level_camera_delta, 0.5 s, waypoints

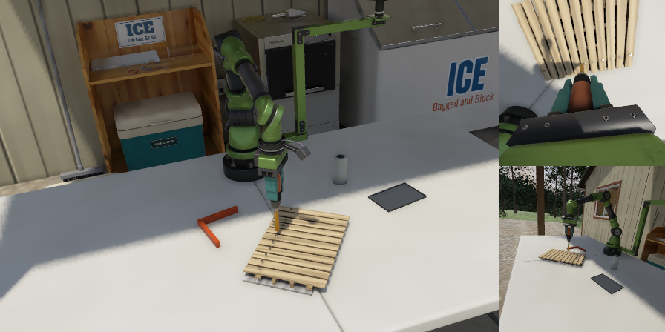R 14 690 1090, 0 100 0, -36 0 -93, 33. Camera 1622, -4 49 87, 100 8 0

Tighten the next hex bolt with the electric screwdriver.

R496508490500500500467
